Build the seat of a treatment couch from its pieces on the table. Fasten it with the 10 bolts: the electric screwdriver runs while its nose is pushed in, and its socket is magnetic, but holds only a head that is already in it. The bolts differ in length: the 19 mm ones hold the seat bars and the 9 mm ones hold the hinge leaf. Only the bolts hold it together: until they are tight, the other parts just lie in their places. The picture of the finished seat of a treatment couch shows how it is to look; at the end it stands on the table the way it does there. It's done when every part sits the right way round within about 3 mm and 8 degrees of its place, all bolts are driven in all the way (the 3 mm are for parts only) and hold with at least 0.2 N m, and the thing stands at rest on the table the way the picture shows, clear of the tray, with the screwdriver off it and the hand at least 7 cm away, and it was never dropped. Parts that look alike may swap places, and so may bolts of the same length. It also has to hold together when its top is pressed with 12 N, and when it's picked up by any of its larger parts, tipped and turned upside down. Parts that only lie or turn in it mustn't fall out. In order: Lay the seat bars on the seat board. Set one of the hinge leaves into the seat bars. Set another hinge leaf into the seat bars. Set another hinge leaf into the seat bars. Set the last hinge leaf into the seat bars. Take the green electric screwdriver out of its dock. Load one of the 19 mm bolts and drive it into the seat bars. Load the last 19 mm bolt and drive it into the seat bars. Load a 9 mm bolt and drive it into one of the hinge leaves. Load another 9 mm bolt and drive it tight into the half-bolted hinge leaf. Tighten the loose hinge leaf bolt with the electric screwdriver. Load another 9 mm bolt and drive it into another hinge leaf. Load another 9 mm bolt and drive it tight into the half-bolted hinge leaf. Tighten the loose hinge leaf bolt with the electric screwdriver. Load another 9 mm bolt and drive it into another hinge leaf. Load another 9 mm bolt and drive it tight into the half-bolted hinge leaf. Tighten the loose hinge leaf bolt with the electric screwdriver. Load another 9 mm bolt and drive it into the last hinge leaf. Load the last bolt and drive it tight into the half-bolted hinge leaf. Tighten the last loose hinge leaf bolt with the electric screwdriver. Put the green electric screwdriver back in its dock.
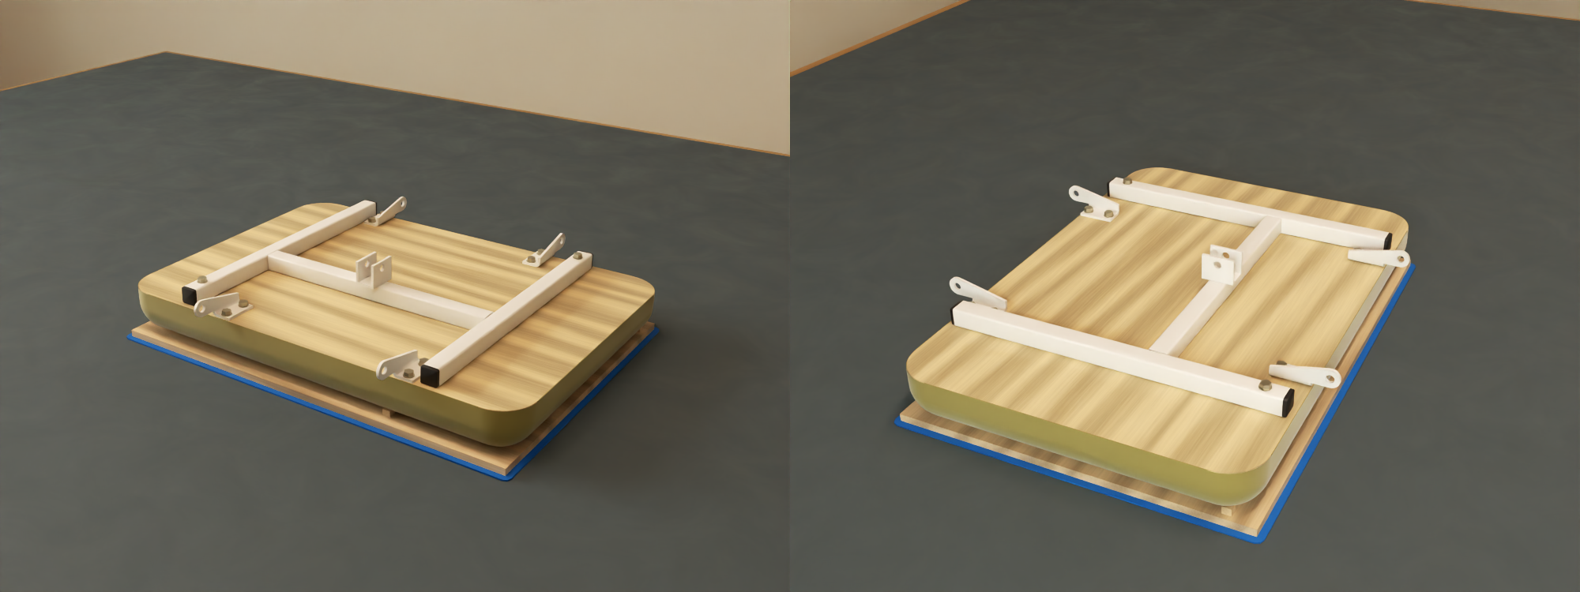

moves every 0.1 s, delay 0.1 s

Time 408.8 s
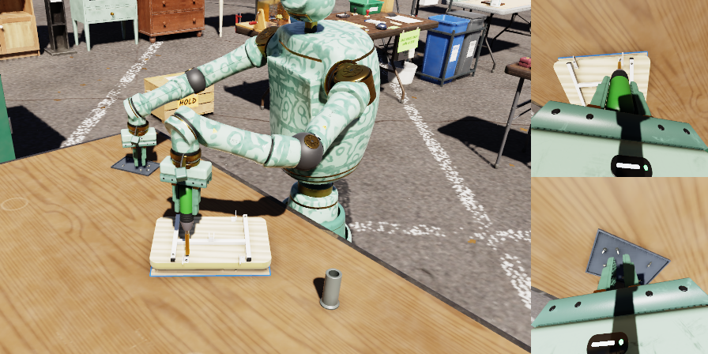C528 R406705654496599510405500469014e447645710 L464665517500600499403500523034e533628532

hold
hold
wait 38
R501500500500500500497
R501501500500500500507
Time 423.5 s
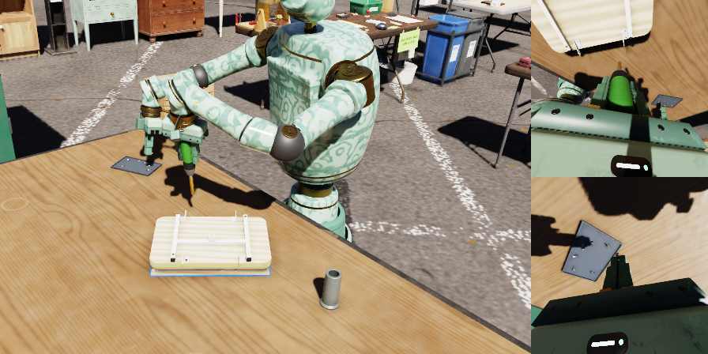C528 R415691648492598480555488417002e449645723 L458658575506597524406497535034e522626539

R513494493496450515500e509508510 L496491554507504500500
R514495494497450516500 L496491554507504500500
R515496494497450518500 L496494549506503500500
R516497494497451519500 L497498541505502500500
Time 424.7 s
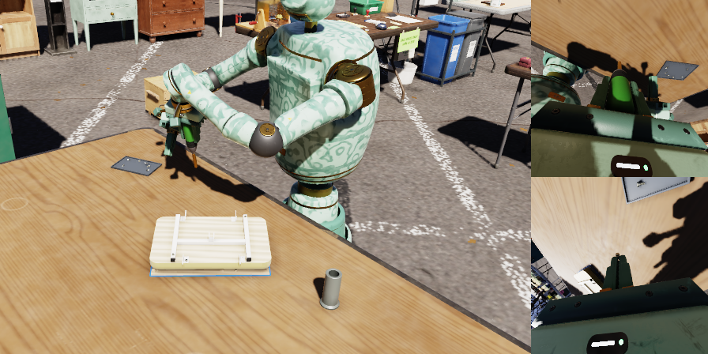C528 R433687640486583446525556579002e460652738 L456658609508593536409492540034e510631554

R517498494499458532500
R516498494499459533500
R517499493500460535500
R518499492500461536500
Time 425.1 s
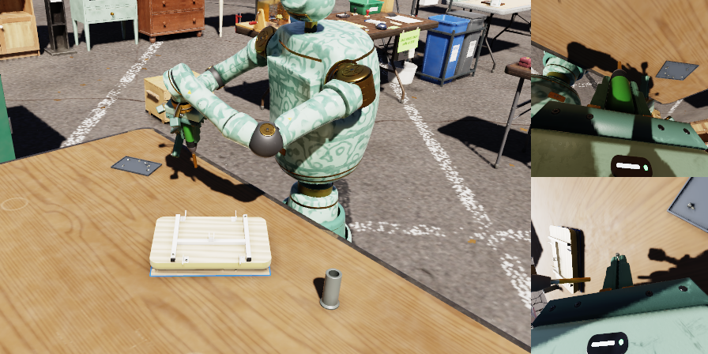C528 R440687637485575436451550571002e463651742 L456658609508593536409492540034e510631554

R520500489500463537500
R523502485500465537500
R525506480500472531500
R524509477500484518500e507521484
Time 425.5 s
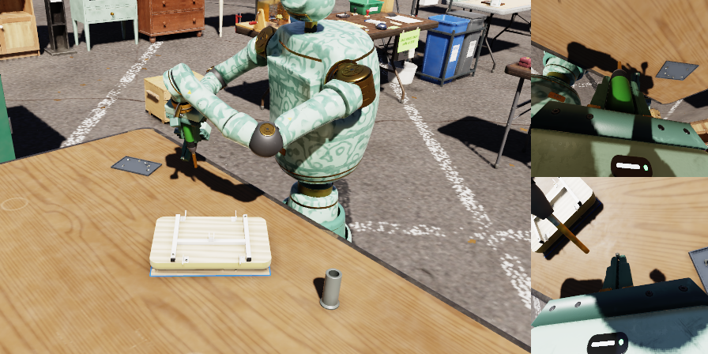C528 R448688631483567428406511532002e464652744 L456658609508593536409492540034e510631554

R519510478500494507500
R513508483
R508504489
R505501495
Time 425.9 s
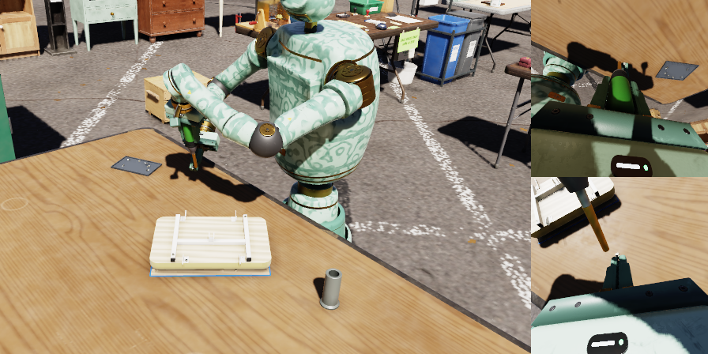C528 R456691623483565426403501523002e467659737 L456658608508593536409492540034e510631554

hold
hold
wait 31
L500499500501501500500
L499499501501504501500
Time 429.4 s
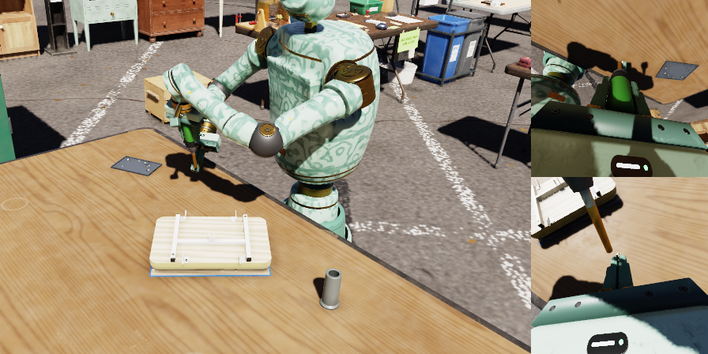C528 R456692622483565426403501523002e467661736 L456658608508593536409492540034e510631554

L497500502501506502500
L497500503500506503500
L497500502500505503500
L498499502500505502500
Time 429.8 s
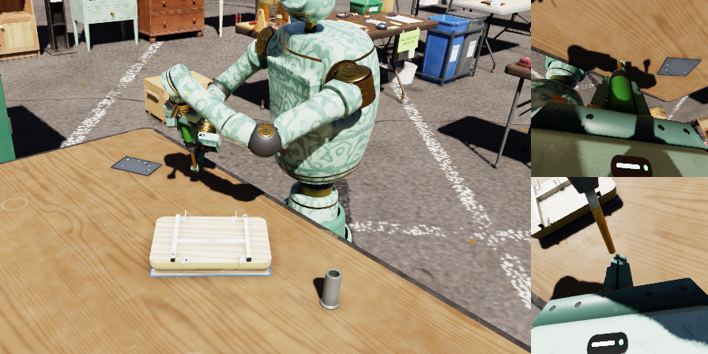C528 R456692622483565426403501523002e467661736 L455659609508593536412490546034e509632556

L498500502501503501500
L499500501501502501500
L500500501
L501500501
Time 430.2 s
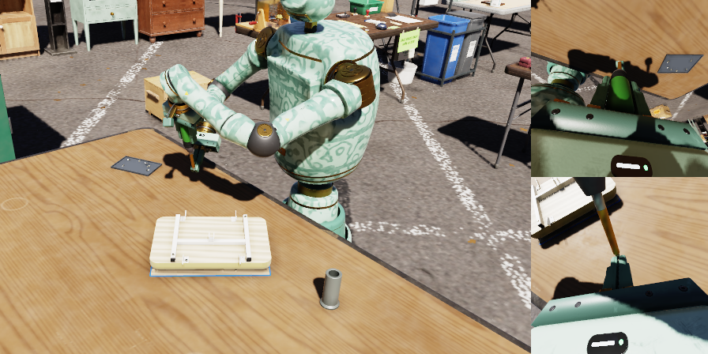C528 R456692622483565426403501523002e467661736 L453659610508593537415487551034e509632557

L501500501
L501500500
hold
hold
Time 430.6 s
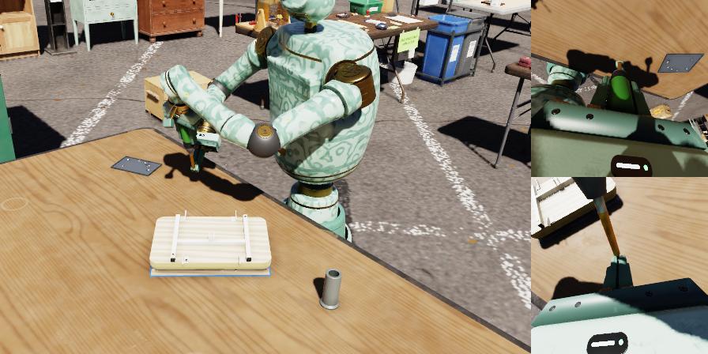C528 R456692622483565426403501523002e467661736 L454660610508593537415487551034e509633557

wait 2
L501499500
L500500501
L500500501500499500500
L501500501499497499500
R500498500 L501500500499496498500
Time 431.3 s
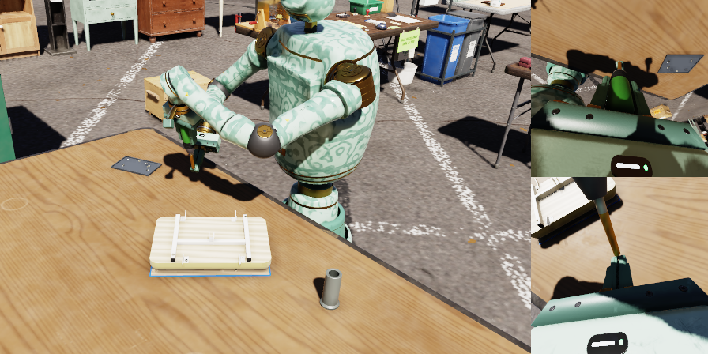C528 R456692622483565426403501523002e467661736 L453660610508593537414488550034e509633557

L501500500500496498500
L501500500500496498500
L501500501500496498500
L501499501499496498500
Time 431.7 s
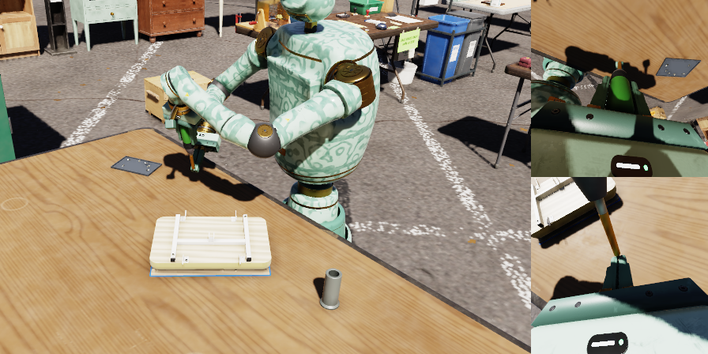C528 R456692622483565426403501523002e467660736 L454660610508593537411490545034e509632557

L501499501499496498500
L501499500500495498500
L501499500500495498500
L501499500500497498500
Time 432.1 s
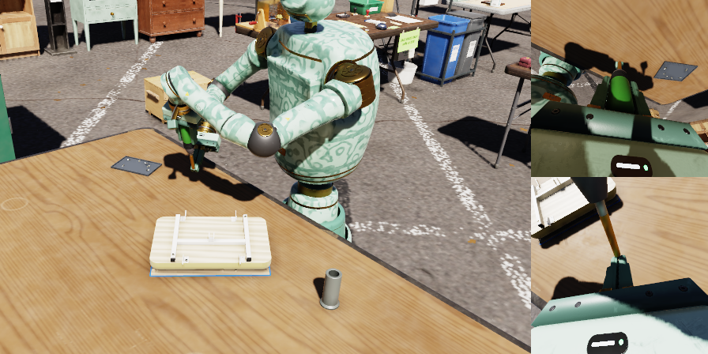C528 R456691622483565426403501523002e467660736 L454660610508593537408492539034e509632556

hold
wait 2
L501499501500500500500
hold
hold
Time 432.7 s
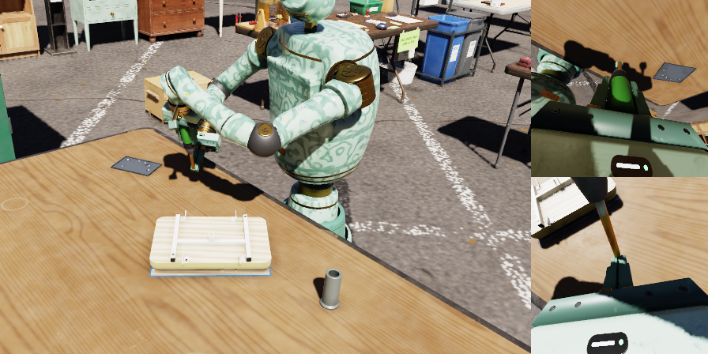C528 R456692622483565426403501523002e467660736 L454660610508593536407493537034e509632556

L501499500
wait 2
R501500500499500500515
R501500500499500500512
hold
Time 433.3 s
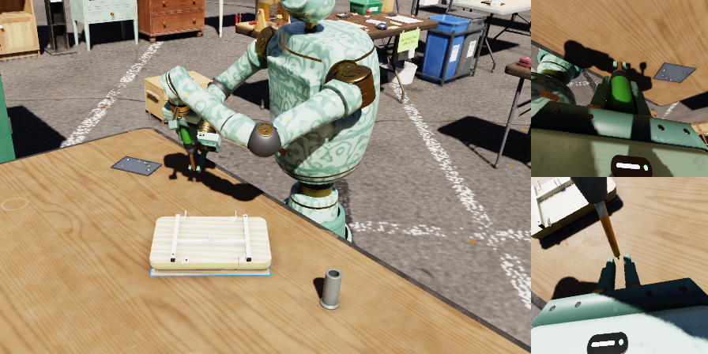C528 R456692622483565426403501523017e467661736 L454660610508593537407493537034e509632556

hold
R501497503 L501496498
R503491510 L501490491499499500500
R502486519501504496500 L501488480498499500500
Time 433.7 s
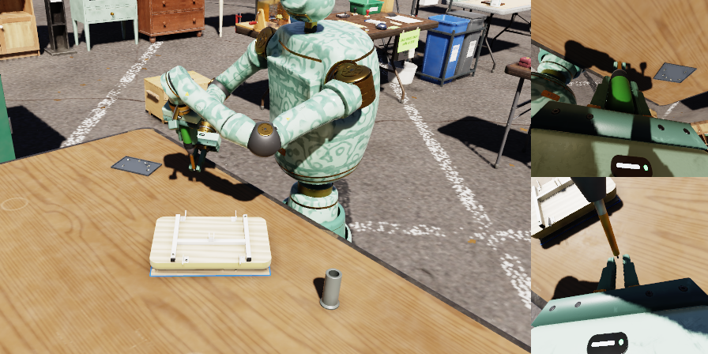C528 R456691623483565426403501523014e467660736 L454660610508593536407494537034e509631556

R496484525501514485500 L503493466496499500500
R489488525501524474500 L505500455494498500500
R482496520501532466500 L507501448493497501500
R478502515501537464500 L507501446493497501500e519498478
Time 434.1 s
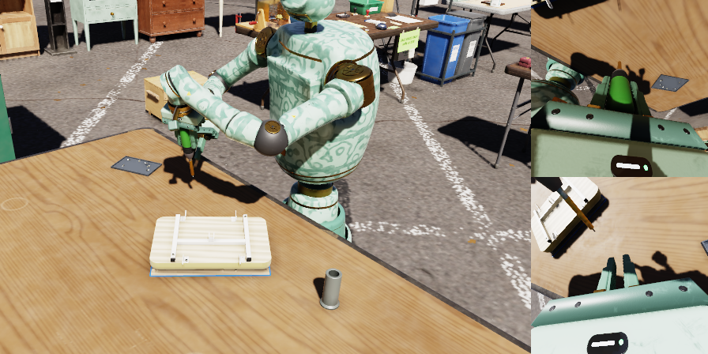C528 R453685633483570431414524545014e467655743 L455658594507595530406496535034e513628549

R476504513501540464500 L507501446493498501500
R477504513502541466500e497503492 L506502447493498500500
R477504513502542468500 L506500447493497501500
R477504513502543470500 L507500447494497501500
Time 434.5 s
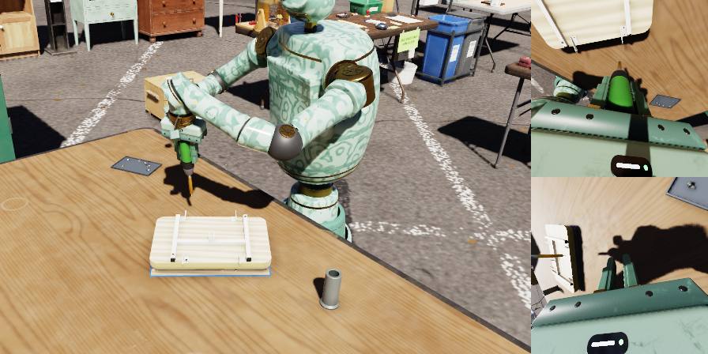C528 R443687639484580442474553580014e465655742 L458659572505598521405498532034e521626541

R477504513502544471500 L507501447493497501500
R477504514503546472500 L506501447493497501500
R477504514503547474500 L505501448493497501500
R477503513503547476500 L506501448493498501500e511503493
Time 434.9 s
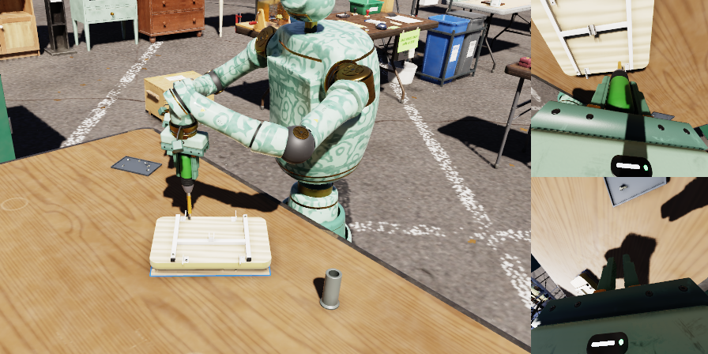C528 R433689644486588455549546574014e462654738 L461660549503599512404499528034e528625535

R477503513503548478500 L506501449493498502500
R477504514504549480500 L506501451494498502500
R477505514504550482500e492496487 L505502459495498501500
R479507513504551484500 L504504469496498501500
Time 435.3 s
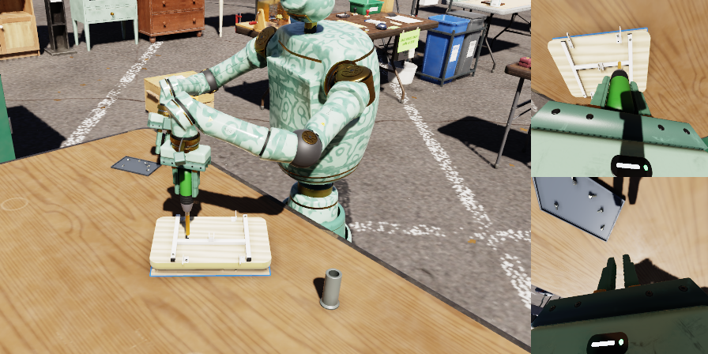C528 R424691650487594469595520523014e458652734 L463661528501600503403500525034e532626532

R480510513504551486500 L502506480
R481512512504551488500 L502507489
R482514512504551490500 L501504496499500500500
R483514512505549492500
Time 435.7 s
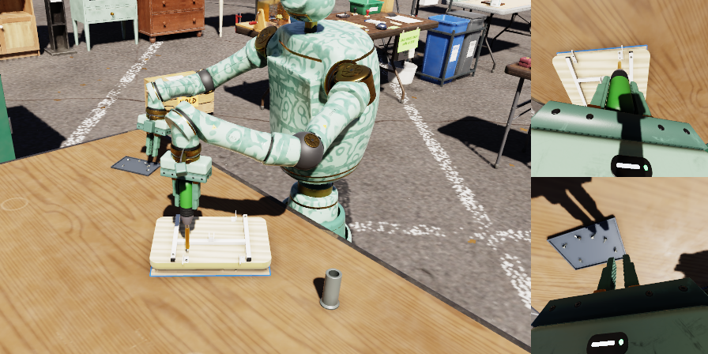C528 R415696655489598484588502452014e455651728 L464664520500600501403500524034e533627532

R486513510504544494500
R489513507503534496500
R493514504502520499500
R497513502501509500500
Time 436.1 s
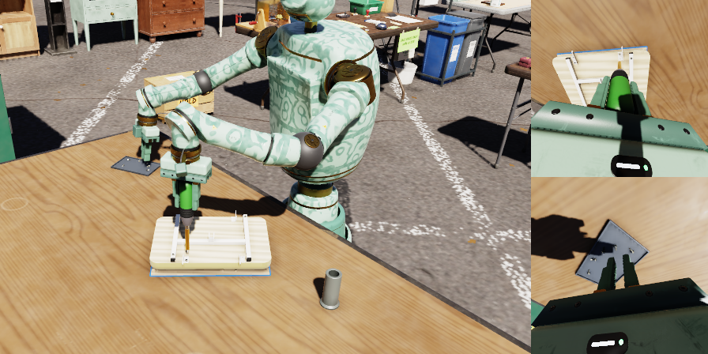C528 R410702658491600495548500412014e453650723 L464664520500600500403500524034e533627532

hold
R501501501
hold
hold
